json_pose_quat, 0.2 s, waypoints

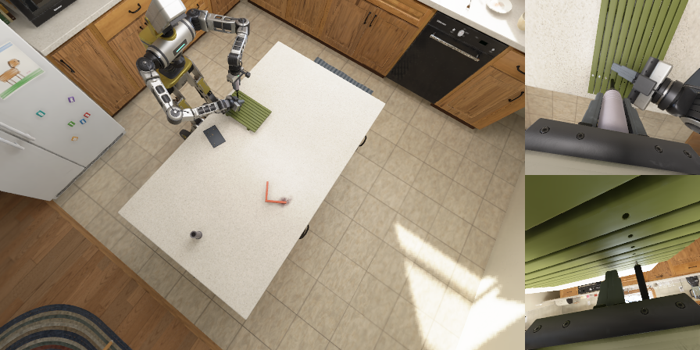R 485 62 55, 20 79 -57, -97 24 0, 0. L 445 68 185, 0 0 -100, -7 -100 0, 34. Base. Camera 1066 -690 1364, -13 27 -95, 85 53 4
{"right": {"position": [0.485, 0.062, 0.055], "rotation": [0.364, -0.547, 0.698, 0.284], "gripper": 0.000}, "left": {"position": [0.445, 0.068, 0.185], "rotation": [0.001, 0.999, -0.033, 0.000], "gripper": 0.034}, "base": [0.000, 0.000, 0.000]}

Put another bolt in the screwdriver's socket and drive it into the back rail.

{"right": {"position": [0.486, 0.062, 0.055], "rotation": [0.363, -0.547, 0.698, 0.284]}, "left": {"position": [0.446, 0.068, 0.181], "rotation": [0.002, 0.999, -0.034, -0.002], "gripper": 0.024}}
